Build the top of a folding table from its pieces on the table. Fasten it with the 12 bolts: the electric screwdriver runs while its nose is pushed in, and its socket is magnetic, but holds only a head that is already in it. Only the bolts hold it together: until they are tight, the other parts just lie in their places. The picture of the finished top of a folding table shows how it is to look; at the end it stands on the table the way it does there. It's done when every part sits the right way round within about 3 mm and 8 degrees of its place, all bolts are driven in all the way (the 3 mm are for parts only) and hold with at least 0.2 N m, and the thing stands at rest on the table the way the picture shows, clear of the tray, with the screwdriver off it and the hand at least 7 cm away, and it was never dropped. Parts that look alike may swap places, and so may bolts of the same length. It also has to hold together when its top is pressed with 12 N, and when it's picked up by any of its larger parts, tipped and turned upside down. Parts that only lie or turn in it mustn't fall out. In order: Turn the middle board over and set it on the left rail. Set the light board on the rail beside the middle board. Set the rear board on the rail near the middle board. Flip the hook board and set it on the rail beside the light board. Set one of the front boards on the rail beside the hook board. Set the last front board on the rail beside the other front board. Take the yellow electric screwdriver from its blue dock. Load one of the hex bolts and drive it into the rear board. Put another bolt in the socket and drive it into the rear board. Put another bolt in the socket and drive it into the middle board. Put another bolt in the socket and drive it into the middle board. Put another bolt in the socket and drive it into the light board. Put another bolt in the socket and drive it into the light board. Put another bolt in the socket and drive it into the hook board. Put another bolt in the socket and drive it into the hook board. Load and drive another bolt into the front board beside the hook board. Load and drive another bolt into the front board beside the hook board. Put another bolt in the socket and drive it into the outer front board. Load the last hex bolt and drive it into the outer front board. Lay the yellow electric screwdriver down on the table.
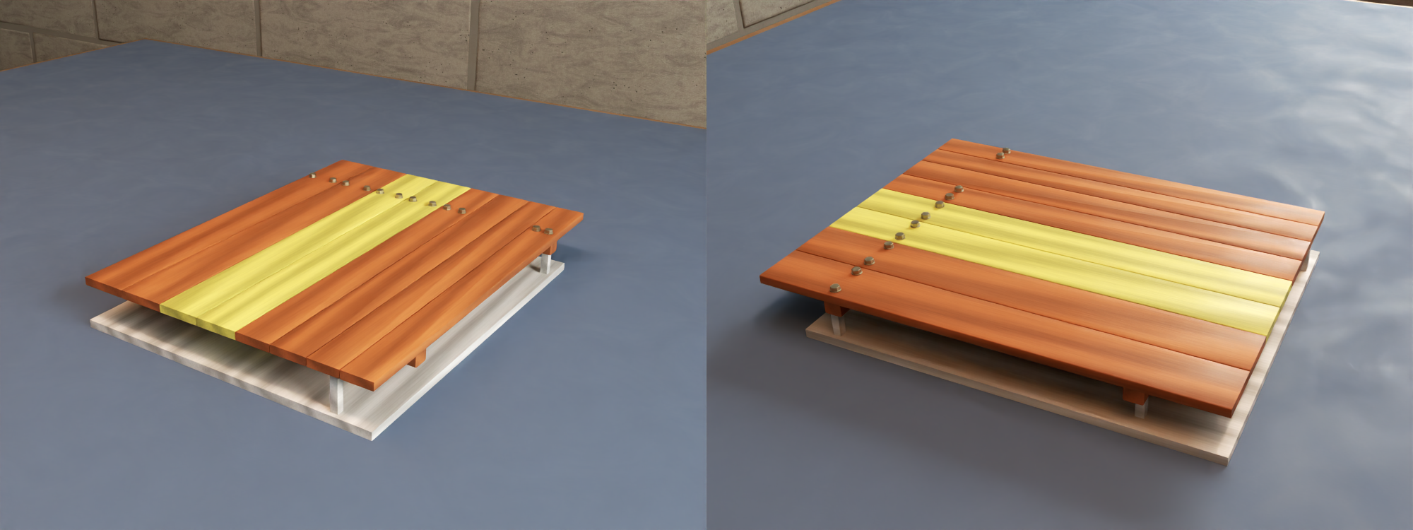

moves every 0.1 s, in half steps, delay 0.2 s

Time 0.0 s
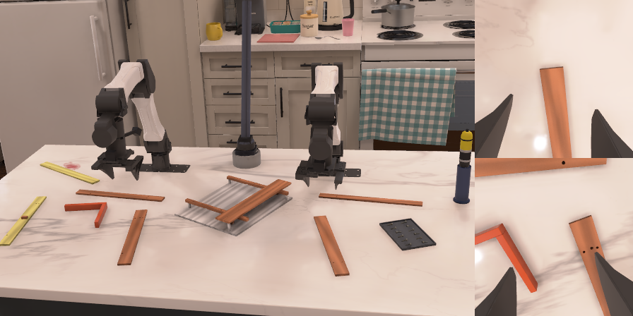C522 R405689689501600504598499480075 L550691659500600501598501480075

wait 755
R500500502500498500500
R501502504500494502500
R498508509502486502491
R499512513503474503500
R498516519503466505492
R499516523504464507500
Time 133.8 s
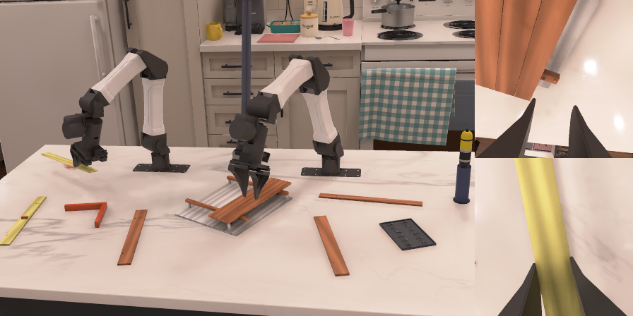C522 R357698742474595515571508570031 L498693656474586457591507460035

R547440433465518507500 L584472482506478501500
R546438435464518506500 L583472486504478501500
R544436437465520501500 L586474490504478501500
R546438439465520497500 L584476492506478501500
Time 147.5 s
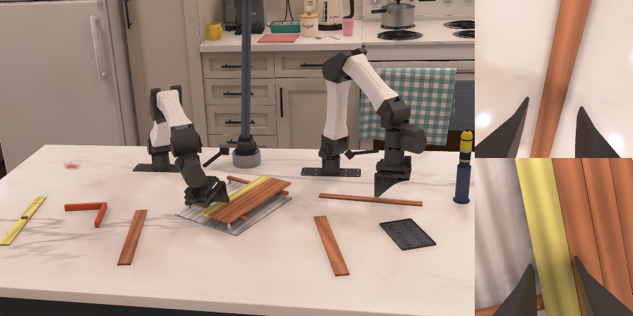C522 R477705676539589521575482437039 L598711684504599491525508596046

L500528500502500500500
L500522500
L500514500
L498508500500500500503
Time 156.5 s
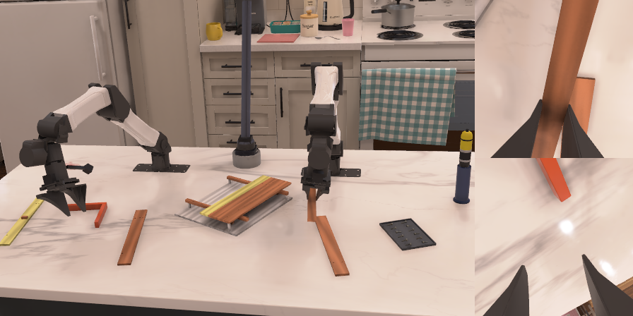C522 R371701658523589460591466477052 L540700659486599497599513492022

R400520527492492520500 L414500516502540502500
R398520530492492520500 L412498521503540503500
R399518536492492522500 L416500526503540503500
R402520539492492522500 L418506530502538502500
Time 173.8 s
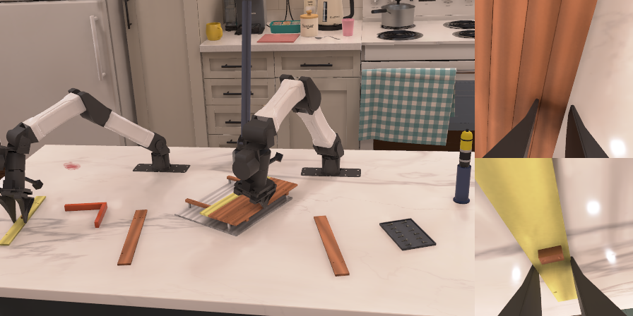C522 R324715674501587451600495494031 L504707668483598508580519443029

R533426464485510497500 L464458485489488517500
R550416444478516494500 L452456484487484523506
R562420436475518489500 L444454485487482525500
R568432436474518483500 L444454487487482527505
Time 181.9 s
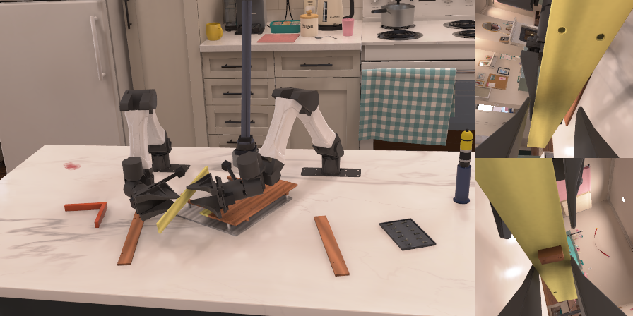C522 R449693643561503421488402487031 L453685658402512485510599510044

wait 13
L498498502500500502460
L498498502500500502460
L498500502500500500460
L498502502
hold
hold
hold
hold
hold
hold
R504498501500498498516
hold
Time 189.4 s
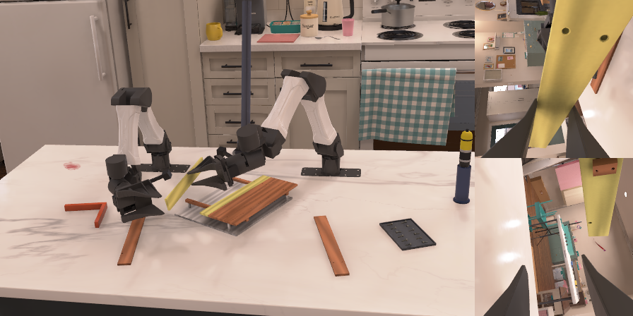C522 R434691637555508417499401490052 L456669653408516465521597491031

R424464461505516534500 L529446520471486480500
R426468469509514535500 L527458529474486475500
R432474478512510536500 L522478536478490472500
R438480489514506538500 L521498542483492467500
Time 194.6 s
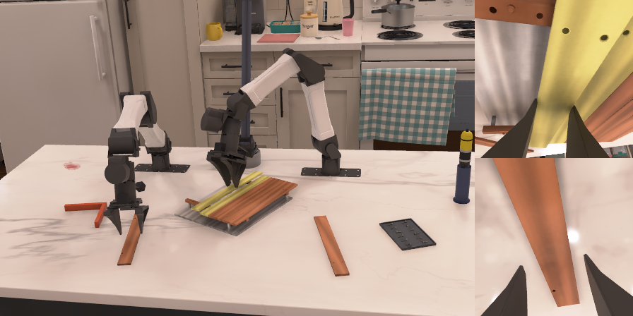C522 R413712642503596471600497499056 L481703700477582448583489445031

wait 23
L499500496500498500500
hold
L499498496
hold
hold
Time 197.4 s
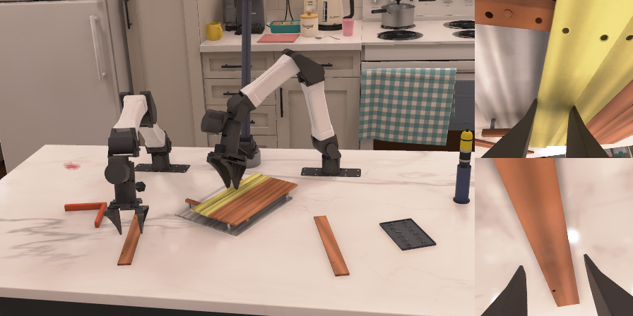C522 R413712642503596471600497499056 L481704699476582448583489445031

L499500496
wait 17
L499500496500500500514
L499500496500500500508
hold
hold
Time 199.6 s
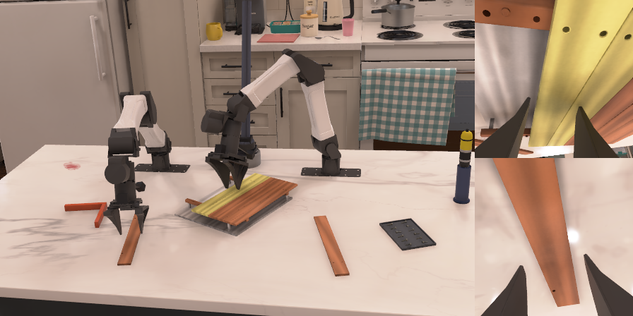C522 R413712642503596471600497499056 L482704699477582448583489445044

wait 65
R500504498500500502503
R498508498
R498516498500500502491
R503526497
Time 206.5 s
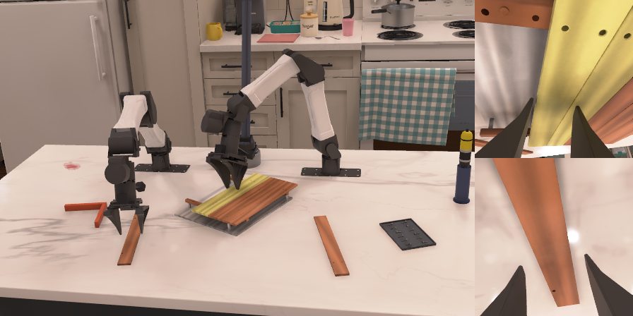C522 R414712642503596471600497499057 L482704699477582448583488445039

R500534500500500500491
R500530500
R502524502
hold
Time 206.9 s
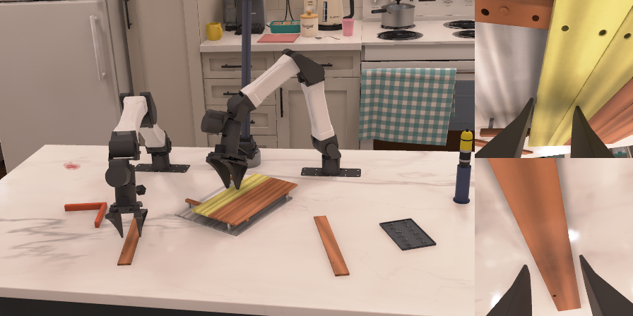C522 R413714641502595470600497499048 L482704699477582448583488445039

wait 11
R500512498500500500460
R500512498500500500460
R502514498500500502460
R502512500502500502490
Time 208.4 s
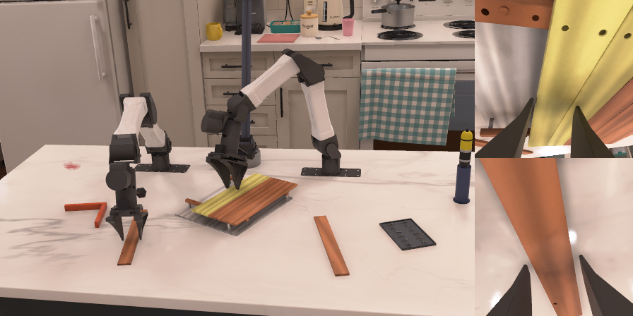C522 R413716641503595470600497499043 L481704699477582448583489445039

R498512500500500500490
R498512500500500500490
R502512500
hold
hold
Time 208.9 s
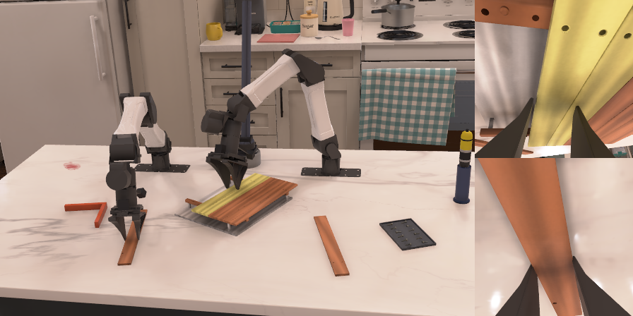C522 R413716641503595470600497499034 L482704699477582448583489445039

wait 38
R500504500 L498494498
R498494500 L498488500500500502505
R496476499500502500500 L496474499501498504500
R493458497496504499500 L491460496502496510506
R484446493489512494500 L478448492503496522500
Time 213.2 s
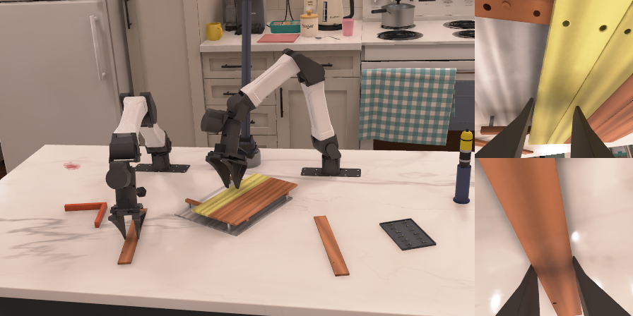C522 R413715641503595470600497499034 L481703699476582448583489445039

R475440487482520492500 L470444486505492532511
R473434479475524489500 L465442481508490537500
R476432474472524485500 L461436478508492539504
R484434473472524482500 L463432479508492539500
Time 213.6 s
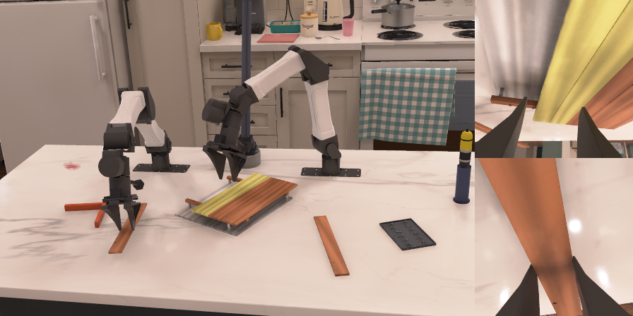C522 R410707640503593463599493490034 L477694697467579448586503448050

R490436471471522480500 L467426478508492539500
R494442473471520478500 L471424478508492539500
R494444473472520475500 L473420477507494541500
R495446475474520475500 L475420477509494541500
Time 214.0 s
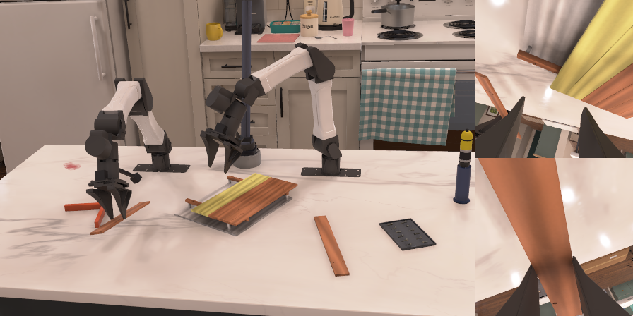C522 R407696635507584446595478477034 L471682693451572451585527454054

R495446477474520473500 L479418476509494541505
R498454480474518473500 L482418475509494541500
R498460480475516470500 L488416472509494541497
R499468478479514468500 L489416466509496541500
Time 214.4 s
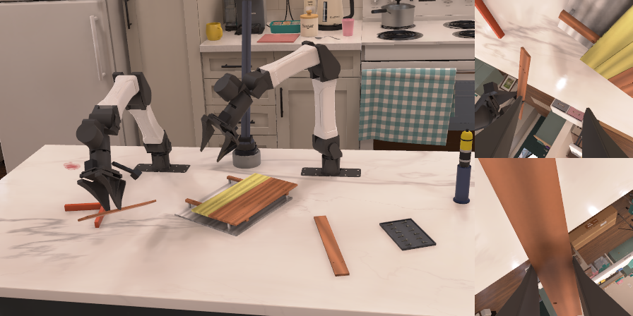C522 R406687630512572432585457470034 L467668688435559452576551460059

R500474480480514465500 L492420461509496541500
R504482483482512465500 L495428456510496539500
R509488486484510464500 L499432447510496539500
R517494486486506462500 L501444436512498538500
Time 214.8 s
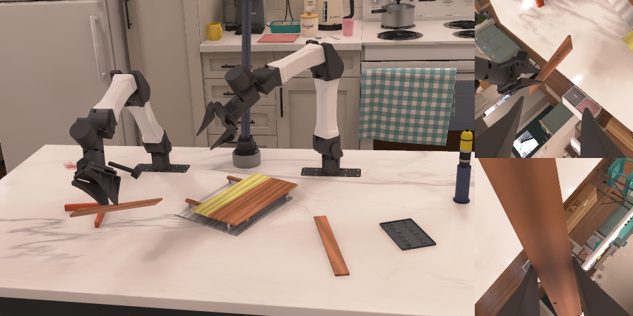C522 R406684626519560422570436468034 L465654681423544453562571466056

R524500489488504462500 L503466428514498538500
R531506493490502461500 L505494417518498535500
R540514498492498461500 L507514409522500534500
R552520505494494460500 L507538409523504532500
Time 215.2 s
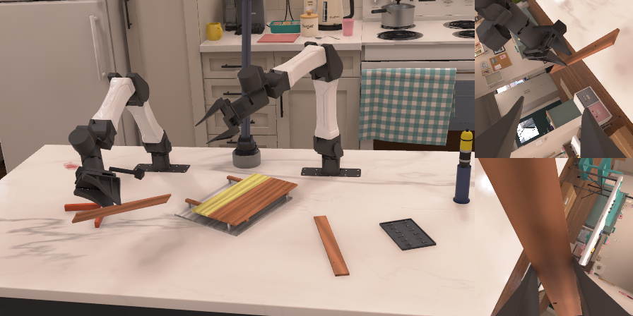C522 R410685624529547417550419471034 L465645669415527455541587474056

R568520510496488462500 L504554413523506530500
R588518518496482464500 L499568429524508528500
R600512526495478466500 L497576447522512526500
R607502532493474469500 L497582468520516524500
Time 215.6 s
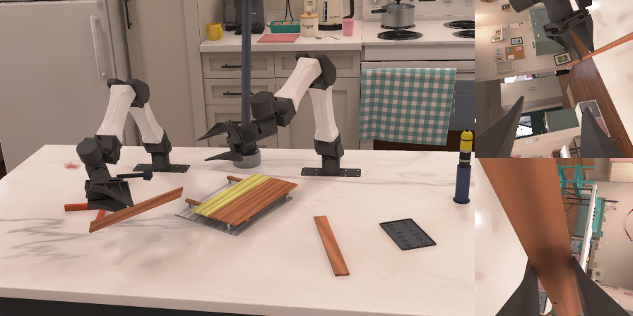C522 R421688625544535417529407476034 L466652651409514460520597487056

R606492535494472471500 L497584486519518523500
R600484538493470475500 L497584507521520520500
R593482544493468479500 L496584521520520518500
R576484539495472485500 L497570525517518513500
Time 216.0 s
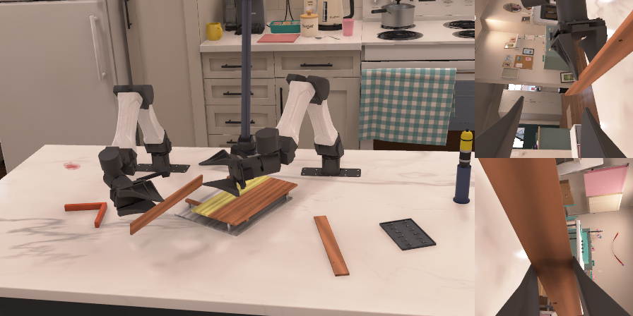C522 R441688632563521426512402483034 L465667646404502471503600498056

R553490528498482490500 L504550518514512507500
R530494516499490494500 L504526511
R514500507
L504508501502502500500
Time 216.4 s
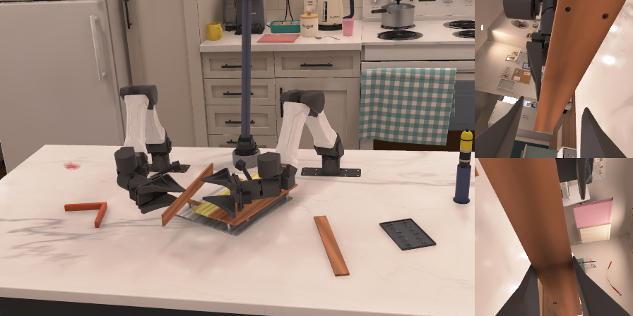C522 R454685638576513436506401487034 L464678650402496482495600508056

hold
hold
hold
hold
hold
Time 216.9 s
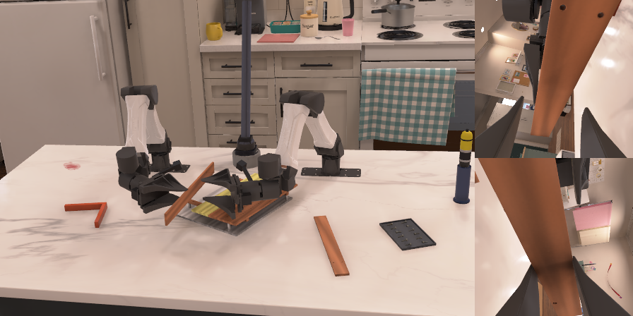C522 R455685638576512436505401487034 L465678651402496482494599508056

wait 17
L500508500502500500503
L498508500
L498506498502500500493
L490504502
L480502504500500498496
L473500508
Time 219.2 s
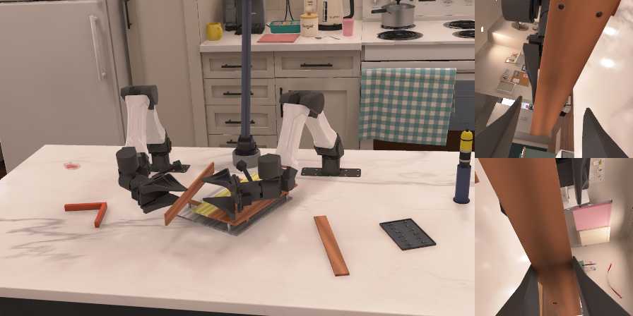C522 R455685638576512436505401487034 L464679651402496482495599509052

L473500508
L479500507
L486500503
L492504502
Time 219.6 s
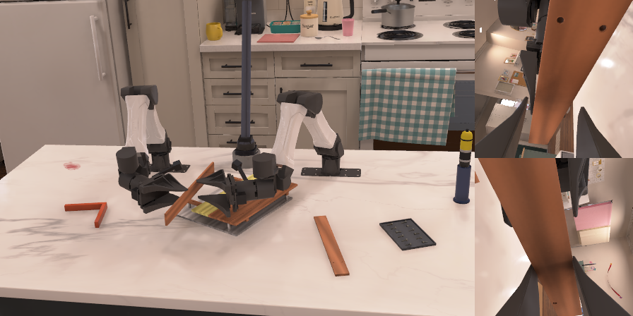C522 R455685638576512436505401487034 L460678652402497483495600508048

hold
hold
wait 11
L496504499500500500460
L496504499500500500460
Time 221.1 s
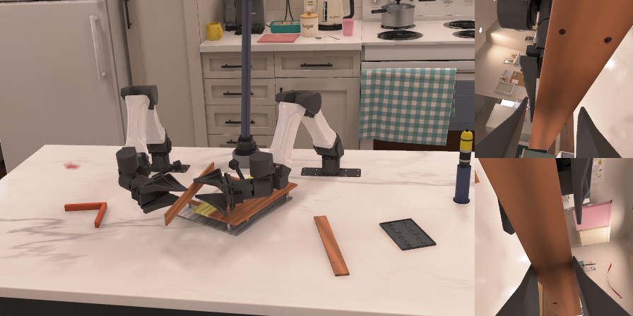C522 R455685638576512436505401487034 L459678653402497483495600508048

L498504498500498498463
hold
L496504501
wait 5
R505502503500498500516
hold
hold
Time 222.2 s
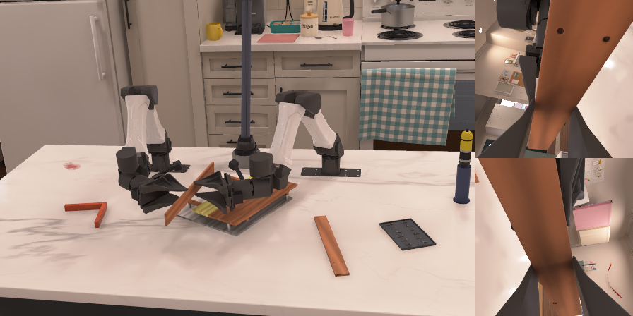C522 R455685638576512436505401487034 L459678653402497483495600508034

R502502502
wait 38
R498500502 L498500498497498497500
R489500506 L499500494494494493500
R478500511500500500500 L498496490487490488500
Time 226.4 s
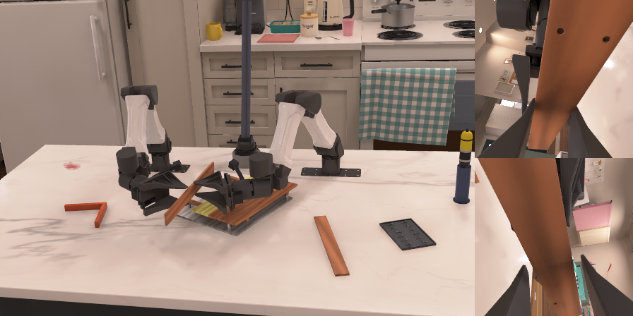C522 R455685638576512436505401487050 L459678653402497483495600508034

R460498513502502500500 L499492488482486481500
R450498505506508501500 L498494490479484476500
R448498495511514504500 L498500492480484472500
R451504490517518504500 L496504499481488469500
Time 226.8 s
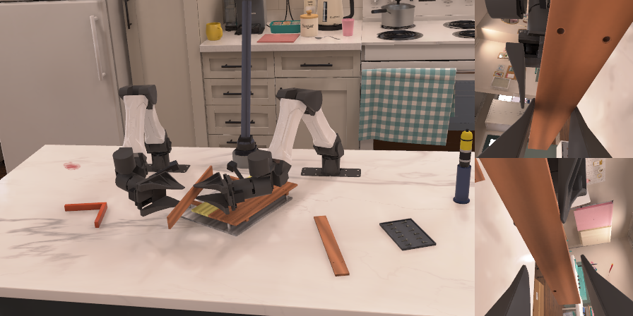C522 R450686640576513436505401486050 L459680651403504477504600502034

R452508488524522507500 L491502508483490467500
R452512488526522509500 L486492519481494467500
R452510494527522511500 L480482531479498468500
R448508505527520513500 L474474542479502468500
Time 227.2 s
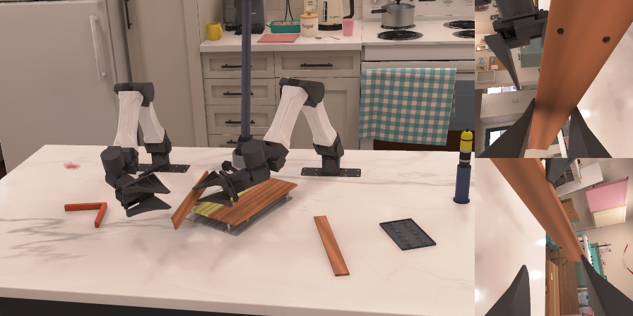C522 R442687638569521431505403476050 L459682650407520468523597493034

R446506516528518515500 L470470553479504468500
R447506528528516515500 L475470565479506468500
R449506539528514517500 L481476574481508467500
R452504555528510518500 L490486576483508467500
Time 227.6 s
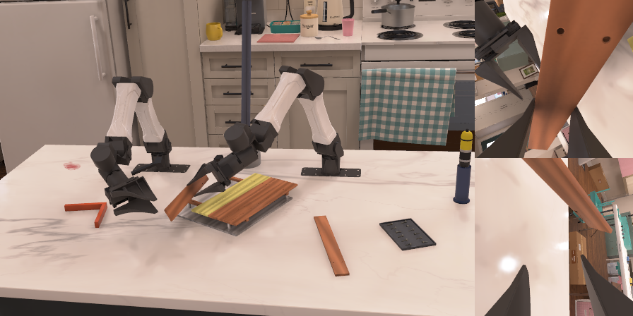C522 R431691639555542428508412454050 L454681659416540464549586482034

R458500564529506520500 L494494577483508467500
R466498573529502520500 L501502571483508469500
R473500577529500522500 L506504568483508469500
R476504581529496522500 L513508561483508469500
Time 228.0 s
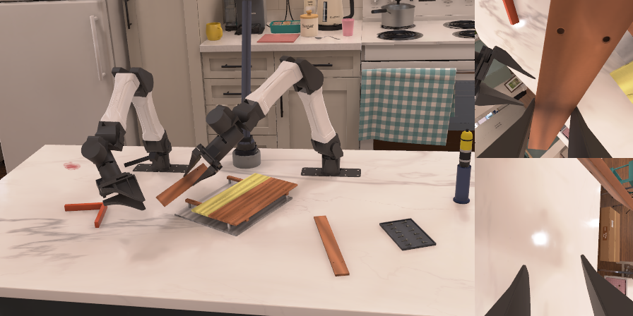C522 R422693649544563436514424436050 L451681674426556463567569471034

R479504582529494522500 L516512558483510467500
R479504582527492523500 L522516555485510466500
R482504579525490523500 L528516553483508467500
R486502577525488523500 L533516550483508469500
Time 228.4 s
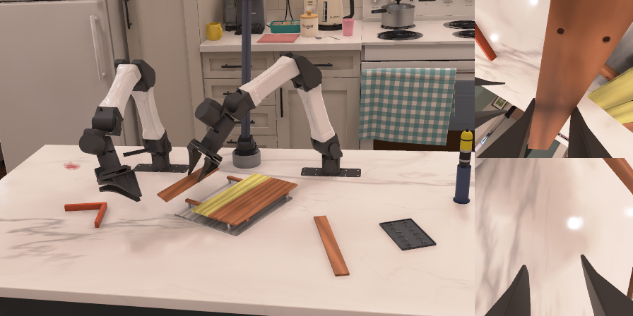C522 R417695665535580452525442422050 L454686687439570461579547461034

R488502576525486521500 L537518547483510469500
R486500577525486521500 L542520542483510467500
R487496574525484521500 L543522538483510467500
R489496572525482523500 L546520533483510467500
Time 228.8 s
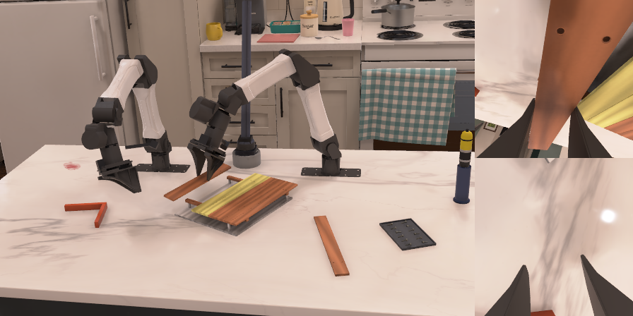C522 R415697680525592470539462416050 L460692697455578457585523452034

R488496570525482521500 L547520529483508469500
R488492568525482519500 L539522518484506475500
R487488566522482518500 L531528510488506480500
R491488553519484514500 L521526502491504488500
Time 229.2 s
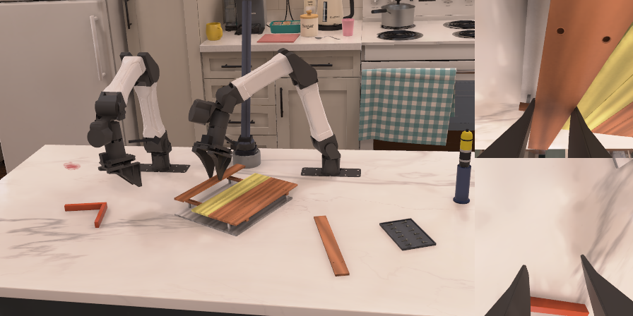C522 R413697693515598487551481416050 L468696704469582452584500446034

R496490531512490510500 L510522500
R499494516 L502514500
L500508498498502498500
hold
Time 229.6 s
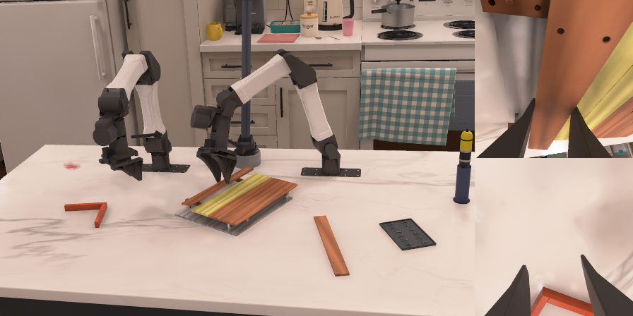C522 R410695705504600504562500421050 L474702706477582447582487444034

L498502500
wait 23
L500506498
L499508496500500500500
L500510498500500502500
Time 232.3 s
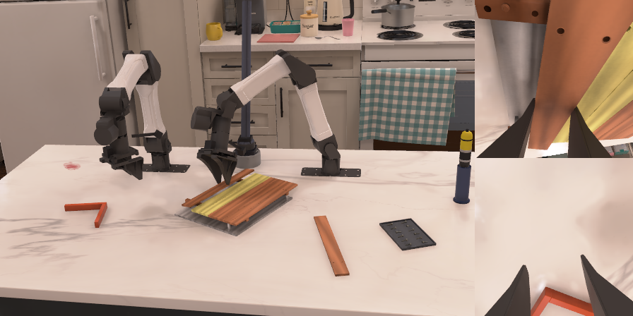C522 R410695705504600504562501421050 L474702706477582447582486444034

L499510496
hold
hold
hold
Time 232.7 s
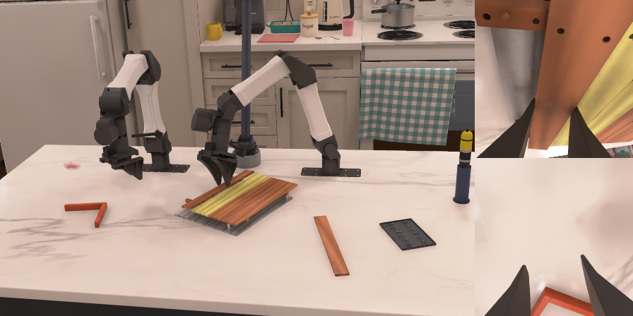C522 R410695705504600504562501421050 L474704706477582448582487444034

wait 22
L501500494
L500498490500498500500
hold
hold
hold
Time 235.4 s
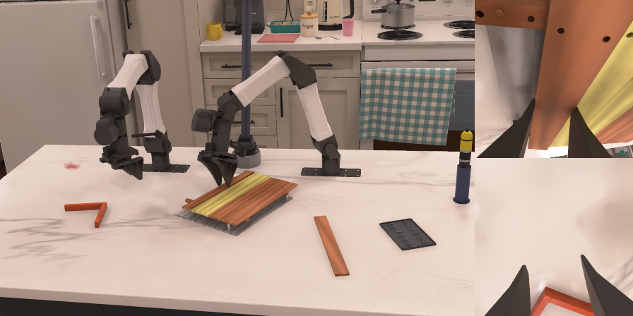C522 R410695705504600504562501421050 L475704705478582448582487444034

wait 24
L498500502
L497500505
L499502504500500500500
L499502506
hold
hold
hold
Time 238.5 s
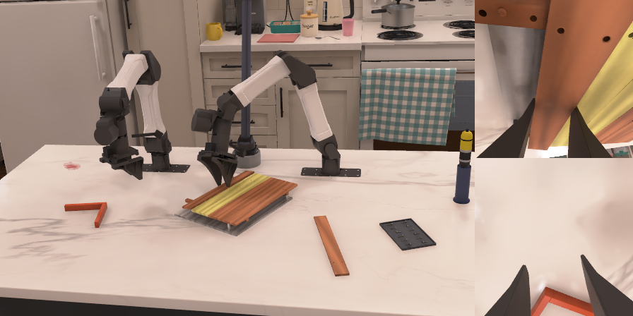C522 R410695705504600504562501421050 L474704706477582448582487444034

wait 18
L500500502500500500515
L500500502500500500508
L500502502
hold
hold
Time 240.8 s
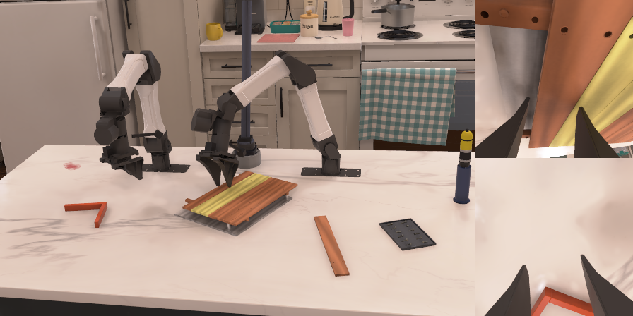C522 R410695705504600504562501421050 L474704706477582448582487444047

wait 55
L500496500
L502490500
L505478493500498500500
L510462479500496502504
L523456452501492504500
